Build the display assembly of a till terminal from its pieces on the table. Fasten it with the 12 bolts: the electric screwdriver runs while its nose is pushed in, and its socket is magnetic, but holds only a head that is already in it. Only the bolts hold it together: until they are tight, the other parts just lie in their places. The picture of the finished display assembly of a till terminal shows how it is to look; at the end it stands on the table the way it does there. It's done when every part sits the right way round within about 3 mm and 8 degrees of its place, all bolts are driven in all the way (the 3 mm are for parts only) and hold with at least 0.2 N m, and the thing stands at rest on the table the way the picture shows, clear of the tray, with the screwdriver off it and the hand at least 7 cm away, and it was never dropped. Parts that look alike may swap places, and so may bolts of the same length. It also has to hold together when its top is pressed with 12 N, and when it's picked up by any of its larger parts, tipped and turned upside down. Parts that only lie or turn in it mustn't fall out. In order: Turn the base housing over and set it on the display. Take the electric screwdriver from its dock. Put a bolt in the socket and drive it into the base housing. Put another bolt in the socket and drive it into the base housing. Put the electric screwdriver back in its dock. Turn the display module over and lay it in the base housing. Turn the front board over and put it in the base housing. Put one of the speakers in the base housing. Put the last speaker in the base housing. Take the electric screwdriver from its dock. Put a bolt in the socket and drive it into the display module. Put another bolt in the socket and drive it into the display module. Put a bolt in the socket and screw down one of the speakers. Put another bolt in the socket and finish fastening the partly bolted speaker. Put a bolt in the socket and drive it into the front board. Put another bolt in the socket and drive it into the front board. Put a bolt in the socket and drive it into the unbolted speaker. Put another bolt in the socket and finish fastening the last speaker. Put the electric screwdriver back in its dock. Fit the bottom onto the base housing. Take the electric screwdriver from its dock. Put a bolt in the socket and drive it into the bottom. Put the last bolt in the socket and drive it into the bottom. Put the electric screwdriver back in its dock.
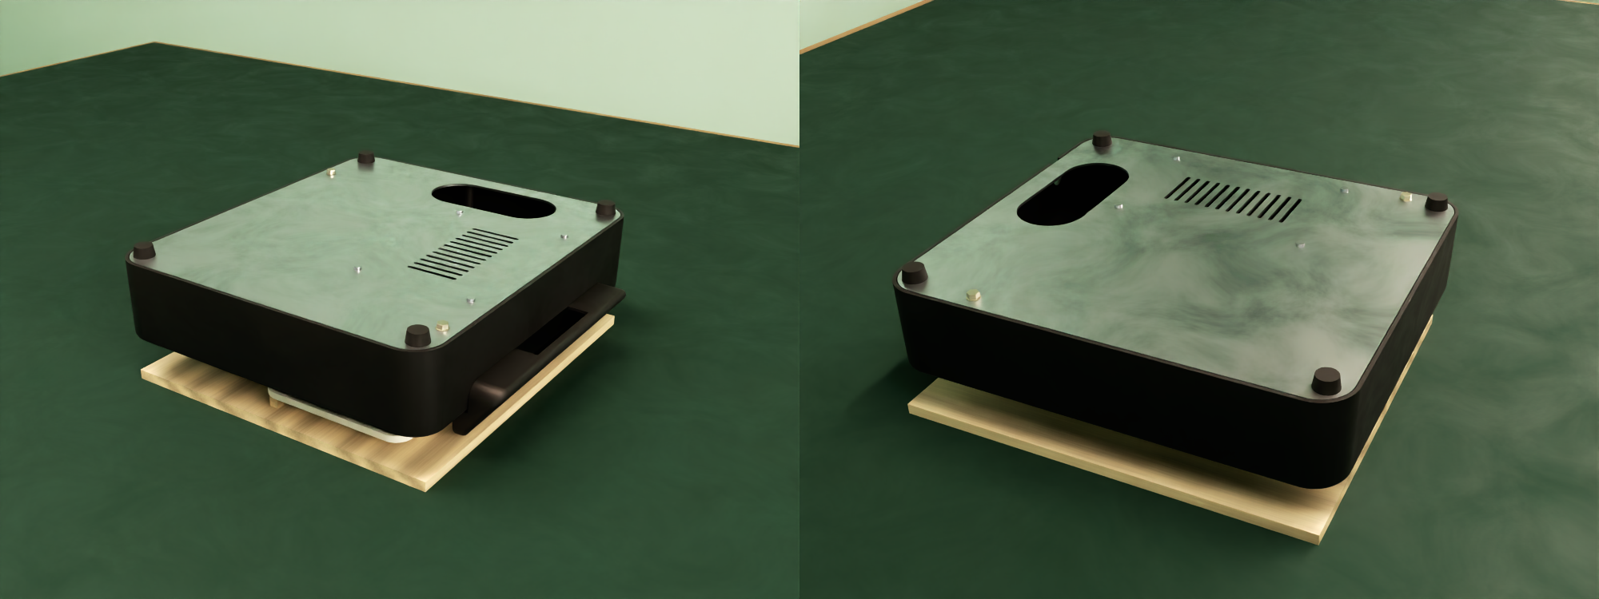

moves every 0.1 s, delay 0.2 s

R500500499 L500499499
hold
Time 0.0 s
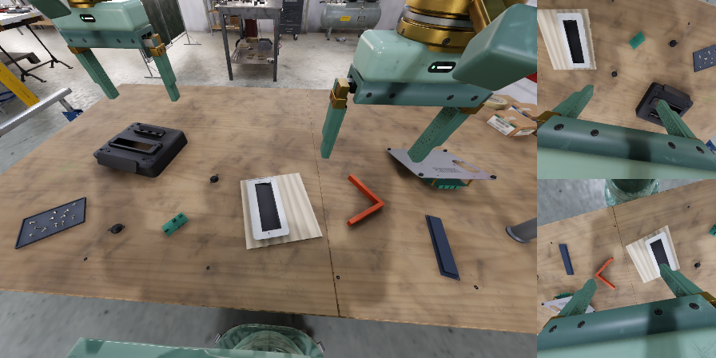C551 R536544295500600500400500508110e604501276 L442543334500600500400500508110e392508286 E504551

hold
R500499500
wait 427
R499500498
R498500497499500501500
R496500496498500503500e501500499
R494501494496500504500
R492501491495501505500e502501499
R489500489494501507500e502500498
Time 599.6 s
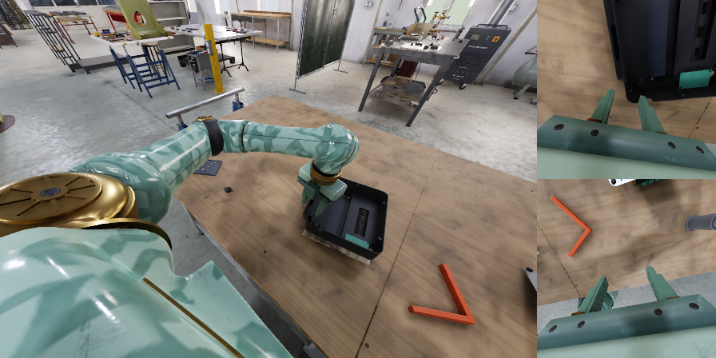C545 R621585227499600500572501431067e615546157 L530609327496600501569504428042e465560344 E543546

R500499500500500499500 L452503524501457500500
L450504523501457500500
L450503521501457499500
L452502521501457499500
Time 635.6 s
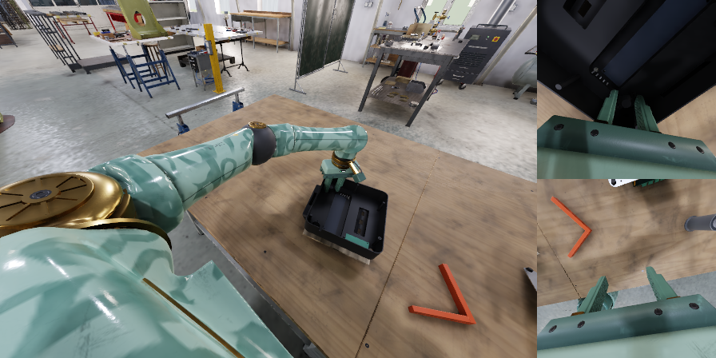C545 R621584227500600500572500431067e615547157 L560628359500600499400500494031e494559335 E543546

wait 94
E499500
E488498
E467495
E439491
E410486
E383482
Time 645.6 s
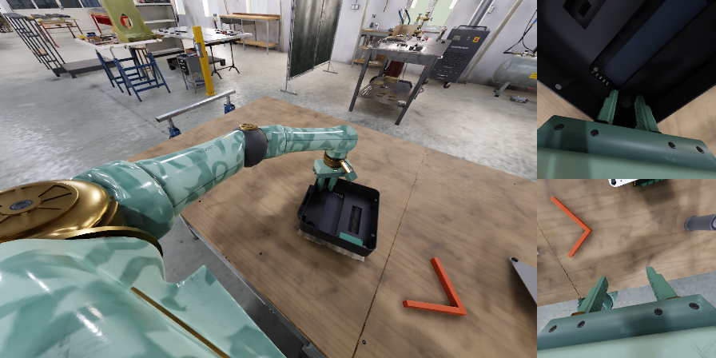C545 R621585235500600500577500436067e620547165 L550628363500600499401500486031e486559334 E539545

E361478
E344476
E333474
E328473
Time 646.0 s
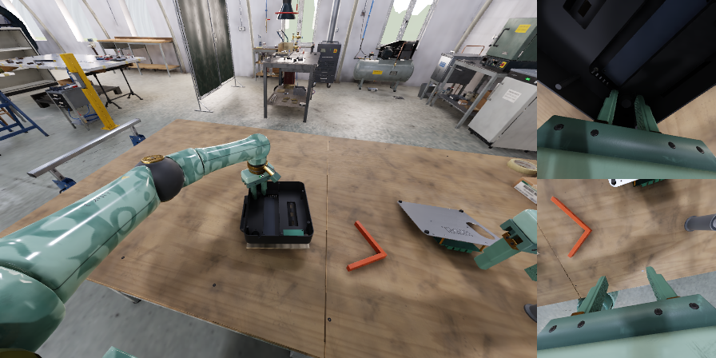C540 R604586292500600500598500481067e636548230 L480630370501600499419500441031e438561313 E510541

E330474
E339475
E354478
E375481
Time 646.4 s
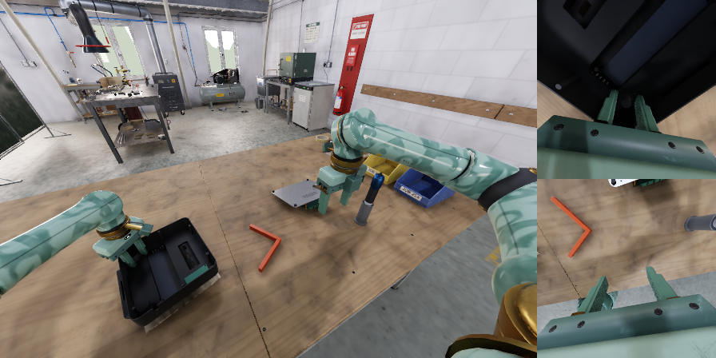C534 R536589344500600499586500551067e601551319 L391632320501600499479500402031e398563249 E469534

E402485
E432489
E462494
hold
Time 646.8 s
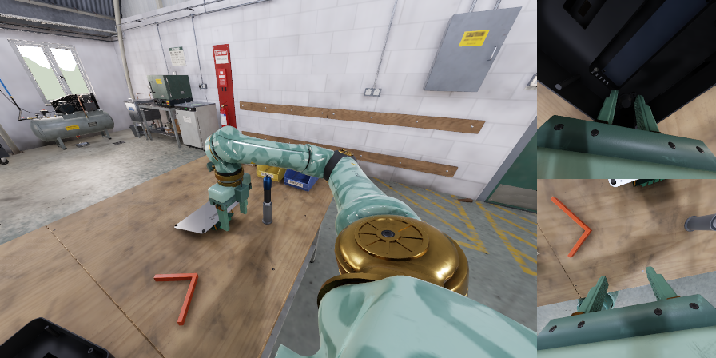C529 R473591345500600500548500587067e542553357 L360634252501600500531500405031e401565194 E438530

hold
hold
hold
hold
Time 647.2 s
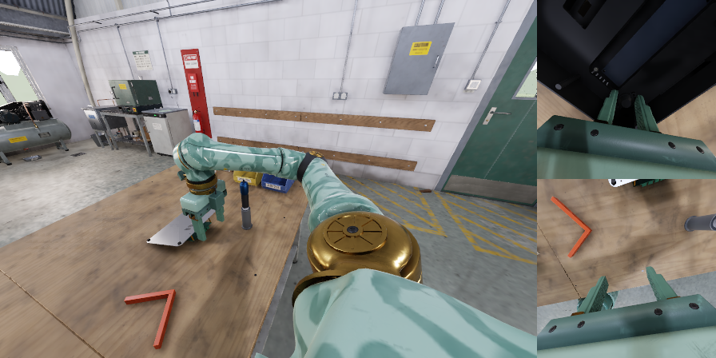C528 R462591342500600500540500592067e530553360 L358634239501600500540500408031e404565185 E433529

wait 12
R501500500500500500505
R501497502 L500498500
R501494506500501500500 L500495500
R502486513500504500500 L500488500
R503477520500506500500 L500479500
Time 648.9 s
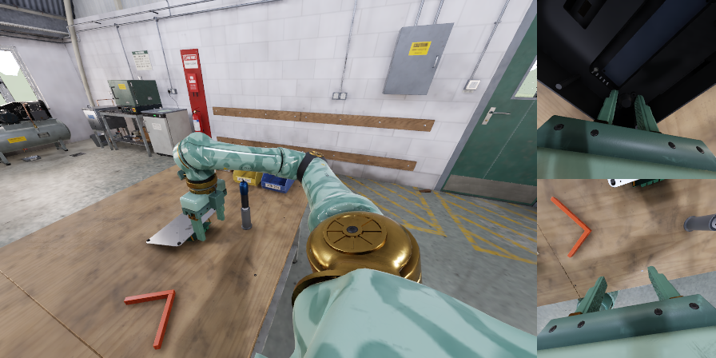C528 R462590343500600500540500592072e530553360 L358634239502600500540500408031e404565185 E433529

R505469525500508500500 L501470500
R507464529500509500500 L503463497500501500500
R508464534500510500500e504481500 L506462490500504500500e494478481
R507467538500511500500 L511466483500507500500
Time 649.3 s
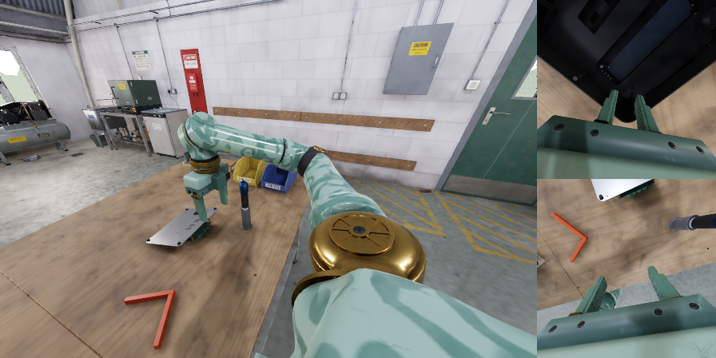C528 R464580352500600499549501587072e531549360 L358624239501600500540500408031e403561183 E433529

R507472541501512500500e501480499 L515472473500510499500
R507477543501513500500 L518478464500513499500e499489454
R508484545501514500500e499484499 L520480458500516500500
R507495547501514499500 L522484454499517500500e506495447
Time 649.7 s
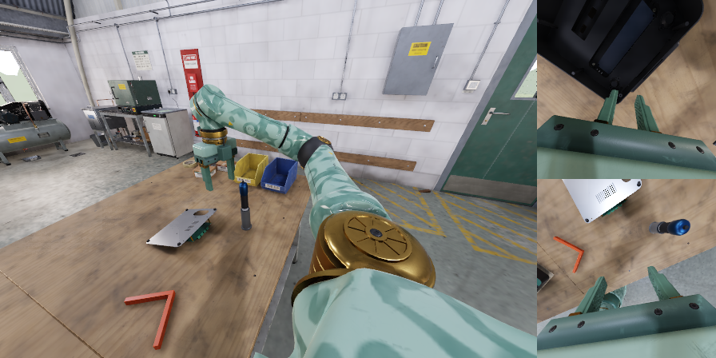C528 R466568369500600499563501578072e532543360 L362612231501600500529500404031e401555171 E433529

R507503548501513500500e495492500 L522479455500517499500
R507516549501513500500 L525485454499517498500
R506519547502513500500 L524480457500517499500
R508528541501512500500 L526484455500517500500
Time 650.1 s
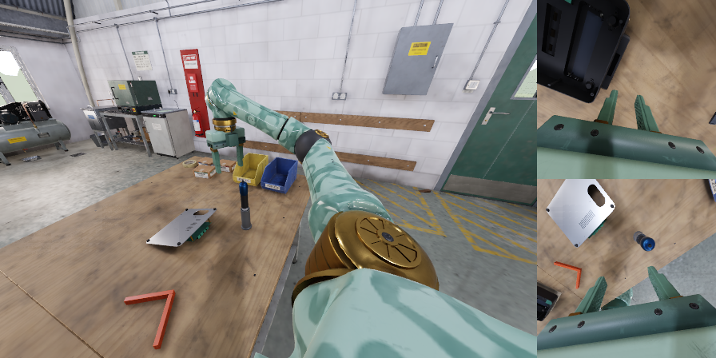C528 R469567389500600498577501564072e530539360 L372604212500600500505500400031e404551149 E433529

R506526533501510500500 L525484456500517500500
R505521525502507500500 L525485456499517499500e524498459
R504513515502504500500e497503501 L523486458499516499500
R502506507502502500500 L519488461499515499500
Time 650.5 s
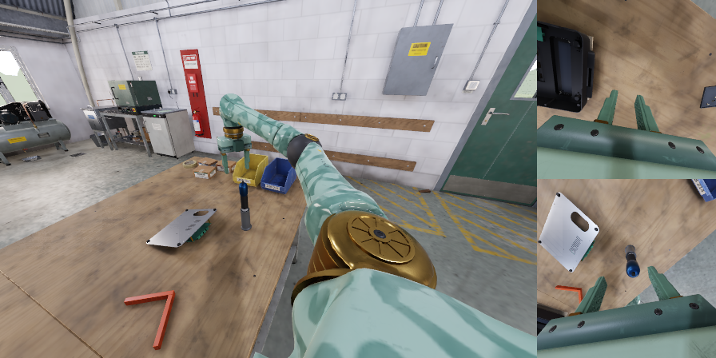C528 R472577405500600498587501550072e525541360 L382597193499600501480501402031e412548130 E433529

L514489470500511499500
R501501500 L510493480499507499500
R500501501500500500500 L506497490499504499500
L502499496
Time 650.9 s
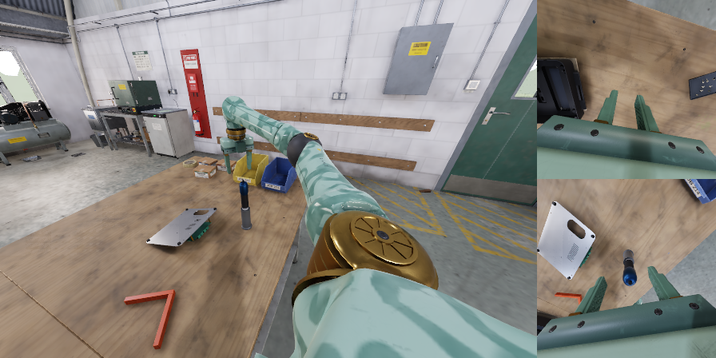C528 R473578407500600500588500548072e524541360 L389591179499600501462501407031e423546116 E433529

hold
L500499499500500500500
L500500500
hold
hold
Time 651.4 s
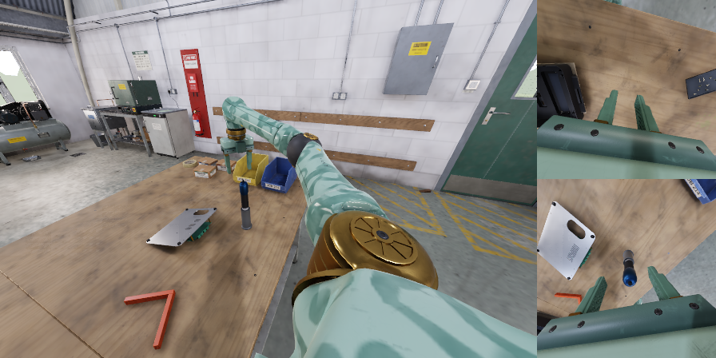C528 R473578408500600499588500548072e524541360 L390591177500600500460500408031e425545114 E433529

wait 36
R502501498
R504503495
R507507490
R510512485
R509520484
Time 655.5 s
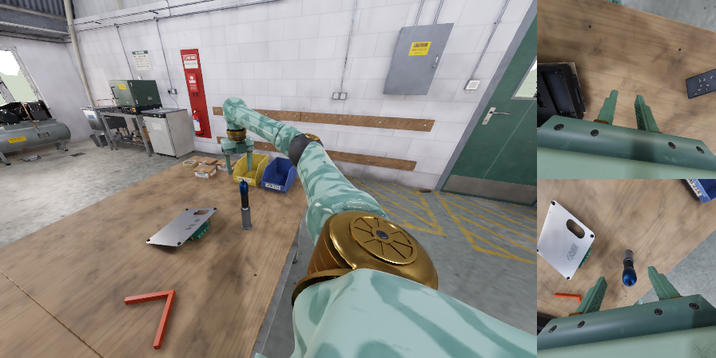C528 R474579407500600500588500548072e526541360 L390591177500600500460500408031e425545114 E433529

R507529487
R505535492
R503538496
R502533498
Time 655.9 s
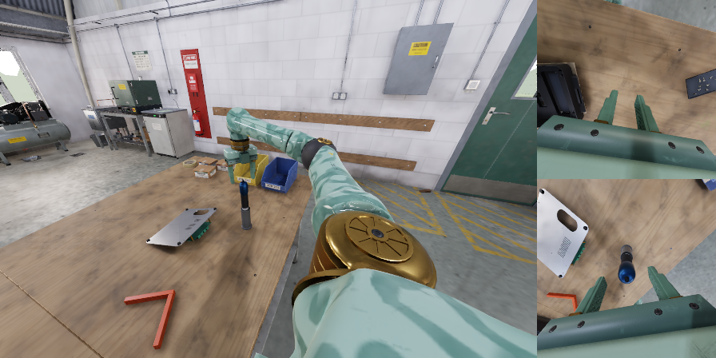C528 R477587401500600500588500548072e535544360 L390591177500600500460500408031e425545114 E433529

R501525499
R501516500
R500509500
R500504500
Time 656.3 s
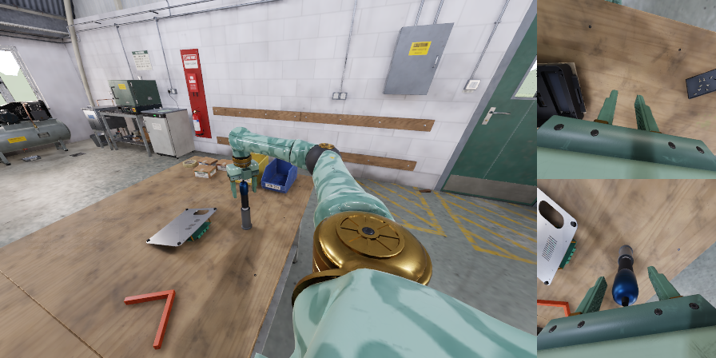C528 R478601400500600499588500548072e538548359 L390591177500600500460500408031e425545114 E433529

R500501500
hold
hold
hold
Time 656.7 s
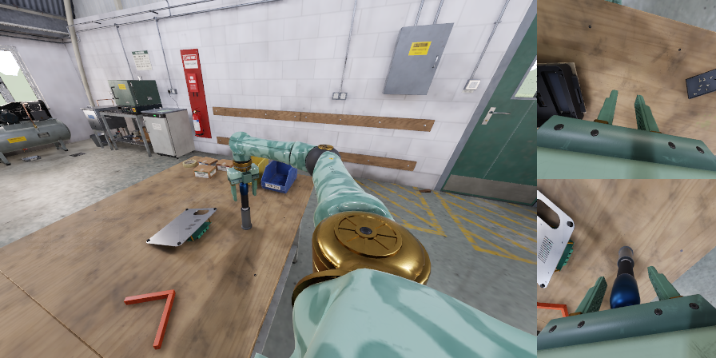C528 R478604400500600499588500548072e538548359 L390591177500600500460500408031e425545114 E433529

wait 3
R501500500500500500460
R501500500500500500460
R500499500500500500460
R500499500500500500490
R500499499500500500490
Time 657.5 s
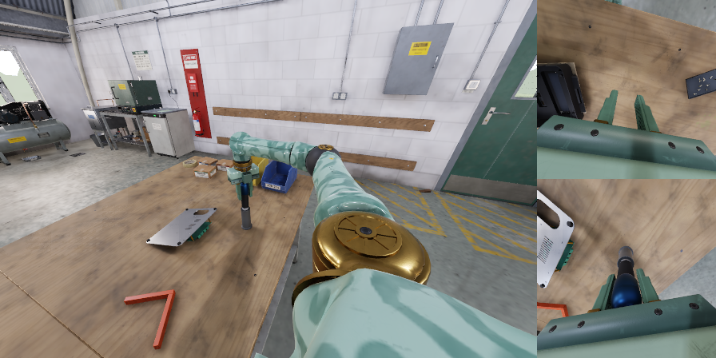C528 R478604400500600499588500548035e538548359 L390591177500600500460500408031e425545114 E433529

R500499499500500500490
hold
R501499500
hold
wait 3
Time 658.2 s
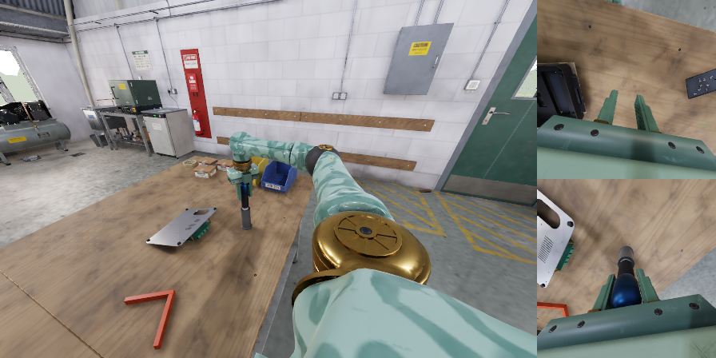C528 R478604400500600499588501548035e538548359 L390591177500600500460500408031e425545114 E433529

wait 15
R501498500 L500499500500503500486
R501495500 L498500502500507500500
R500487500 L494501504500514500492
R499477499 L491501507500524500500
R499465499 L488502511500533500500
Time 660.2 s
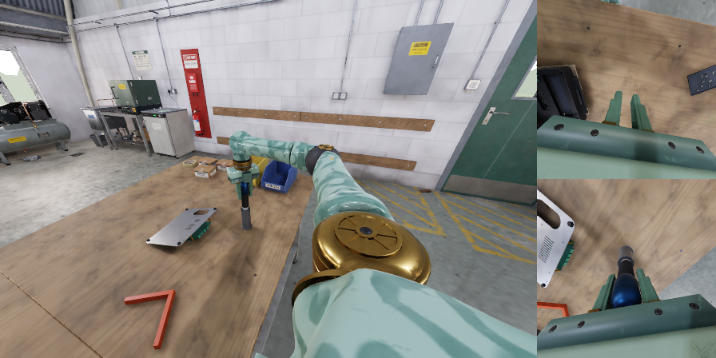C528 R478603400500600499588500548035e538548359 L390591178500600500453500412007e424545114 E433529

R499455499 L485503514500539500500
R499450498 L484504515500543500500
R499450495 L484503515501544501500
R496456488 L485504514501544501500
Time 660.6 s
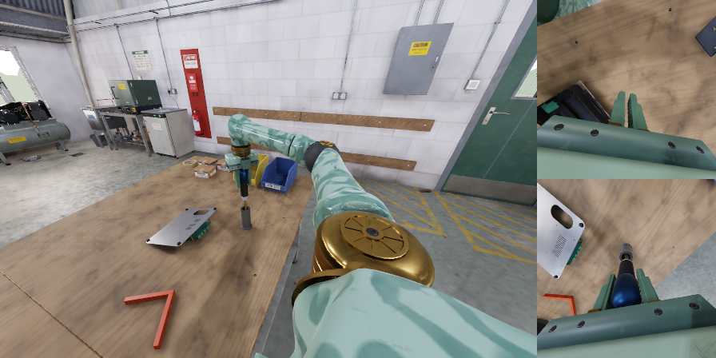C528 R477588399500600499588500548035e537546359 L384592183501600500416500445007e419547120 E433529

R492466479 L485504513500543501500
R487478469500500500500 L485504512500540501500
R482489461 L486502510500535500500
R478494456e496493500 L490501507500526500500
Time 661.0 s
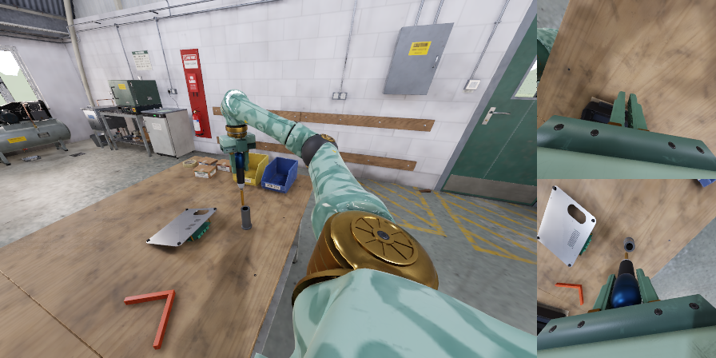C528 R475572393500600500588500548035e534541360 L377594189500600500400500506007e414551127 E433529

R476496453 L494500504500516501500
R476496452 L498500502500508501500
R476496452
R476496453 L500500500
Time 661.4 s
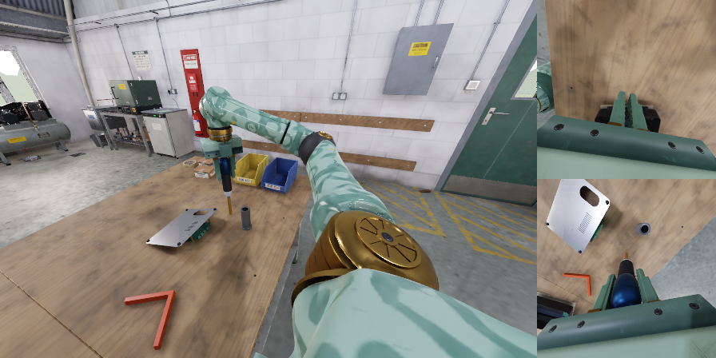C528 R466570375500600500588500548035e532540360 L373595192501600500408501539007e411554132 E433529

R477496451
R478496450
R478495450
R478496451
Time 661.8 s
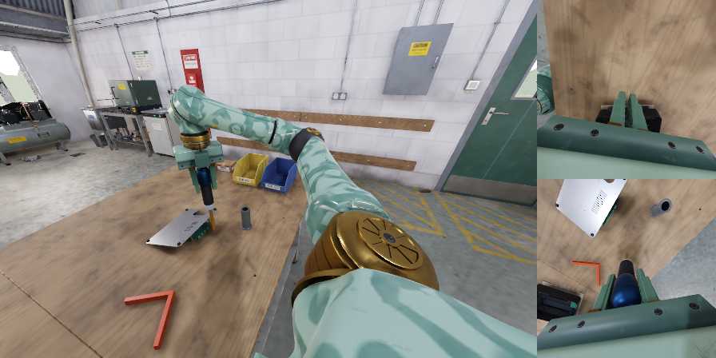C528 R456569356500600500588500548035e525537360 L373595192500600500408500540007e411554132 E433529

R478497451
R477498451e468487492
R476497451
R476496451
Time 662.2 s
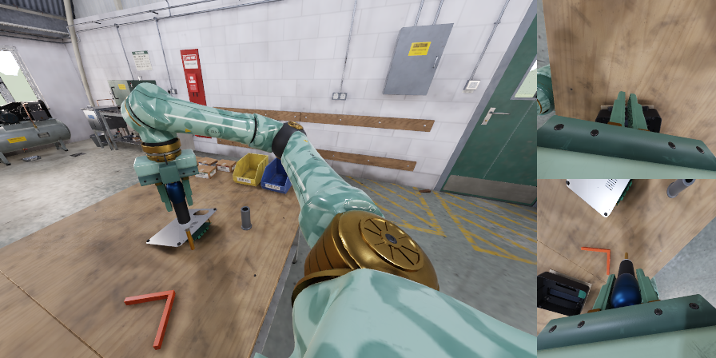C528 R446568335501600500588500548035e514533358 L373595192500600500408500540007e411554132 E433529

R476496451
R476496451
R477495451
R479495454
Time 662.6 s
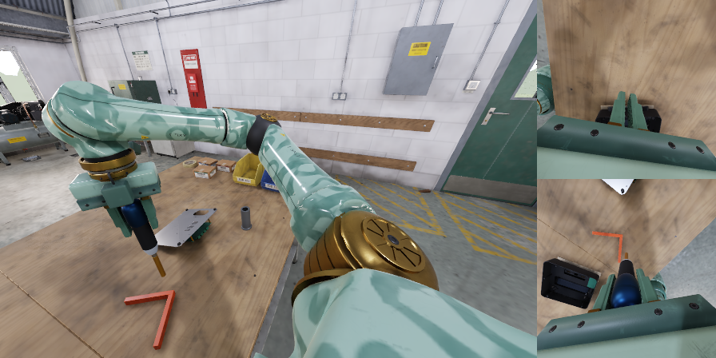C528 R436567315501600500588500548035e498528352 L373595192500600500408500540007e411554132 E433529

R480495459
R483496468
R489497479
R494498489
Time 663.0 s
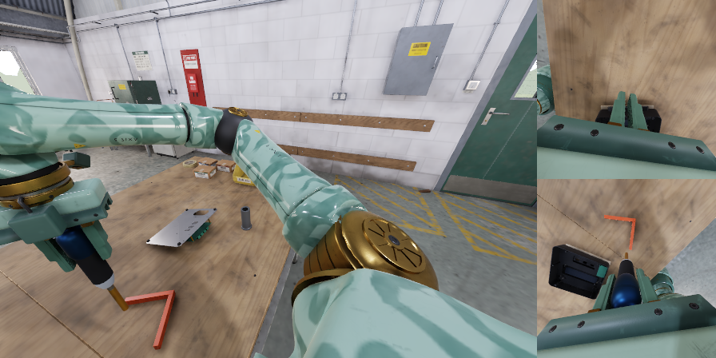C528 R427566297501600500588499548035e483524343 L373595192500600500408500540007e411554133 E433529

R498498495
hold
hold
hold
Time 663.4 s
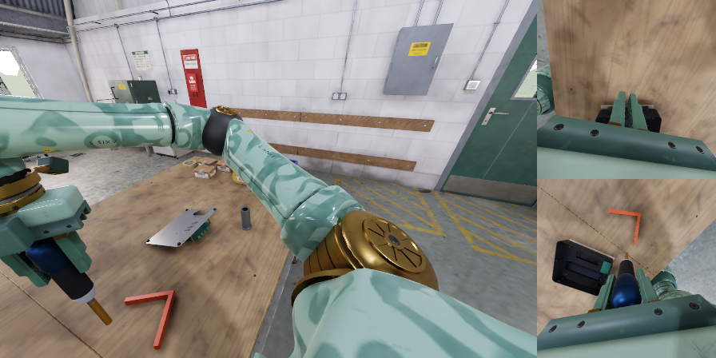C528 R424565292500600499588500548035e478523339 L373595192500600500408500540007e411554132 E433529

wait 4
B500505504
B501516512
B502528521
B502538529
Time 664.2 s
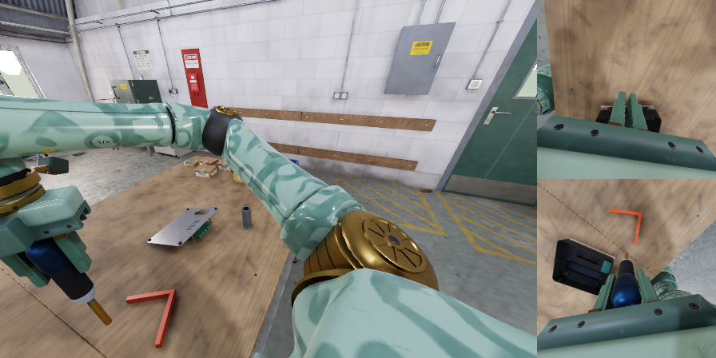C529 R424565292500600499588500548035e479523339 L373595192500600499408500540007e411554133 E433529

B501547535
B501553539
B502556541
B502556542
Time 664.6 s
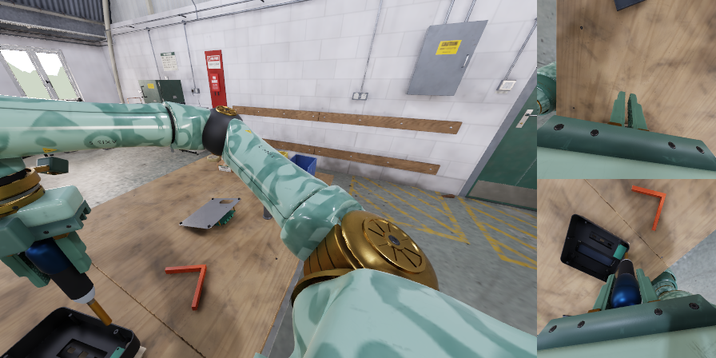C529 R424565292500600499588500548035e481523341 L373595192500600499408500540007e411554136 E433529

B502554540
B502548535
B501539529
B501529522
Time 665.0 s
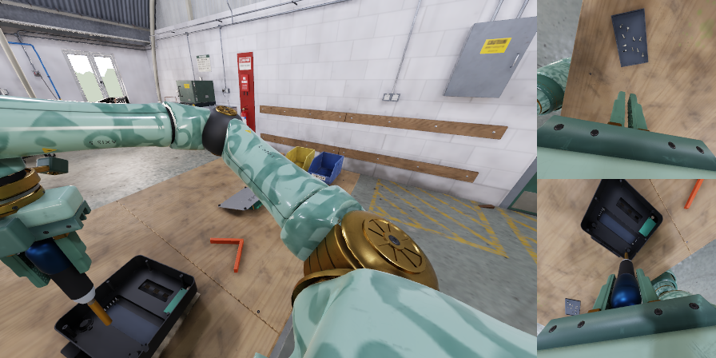C528 R424565292501600499588500548035e482523342 L373596192500600500408500540007e412554137 E433529

B501517512
hold
hold
hold
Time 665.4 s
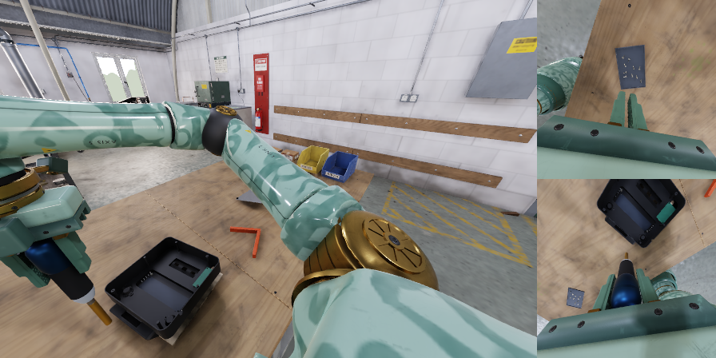C528 R424565293501600500588500548035e479523340 L373596192500600500408500540007e412554134 E433529

hold
hold
hold
hold
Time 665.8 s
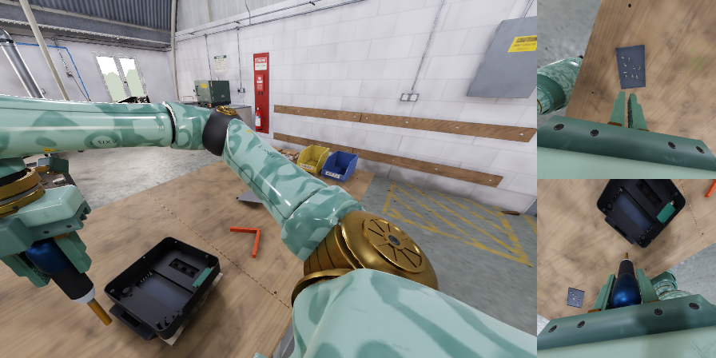C528 R424565292500600499588500548035e479523339 L373596192500600500408500540007e411554133 E433529

hold
hold
hold
hold
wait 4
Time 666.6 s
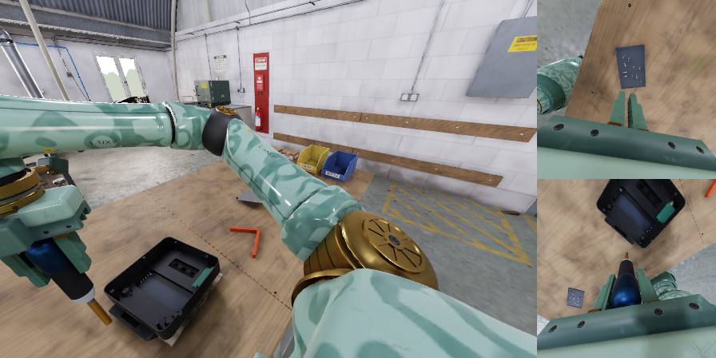C528 R424565292500600499588500548035e478523339 L373595192500600500408500540007e411554132 E433529

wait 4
E501501
E515506
E541517
E575531
E607545
E632555
E647562
